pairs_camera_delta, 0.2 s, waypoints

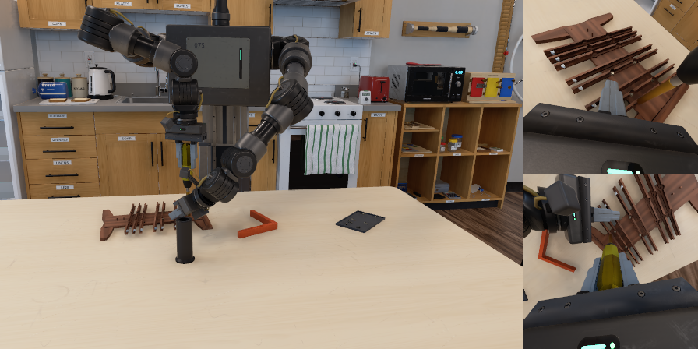R -219 -31 1290, -1 96 28, -97 -8 22, 29. L -255 118 1280, -71 42 56, 52 -22 82, 0. Base. Camera 503, 2 -96 -27

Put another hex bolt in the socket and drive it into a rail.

R: position x=+0 y=+2 z=+1 rotation rx=-0.1 ry=-0.1 rz=+0.1 grip=-29 | L: position x=+0 y=+3 z=+1 | base forward=+0 left=+0 turn_left=+0.0
